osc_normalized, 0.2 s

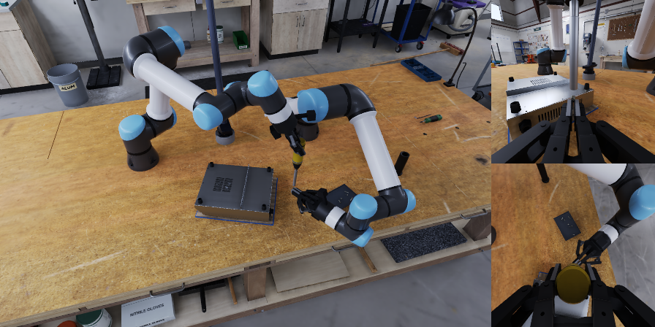R 518 173 333, 9 47 -88, 98 -20 0, 36. L 536 184 109, -85 -52 1, -52 85 1, 3. Camera 1235 -184 999, -71 17 -69, 25 97 -2

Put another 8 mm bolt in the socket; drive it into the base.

[0.000, 0.002, -0.006, 0.000, 0.000, 0.000, 0.39, 0.000, 0.001, 0.000, 0.000, 0.000, 0.000, 0.92]
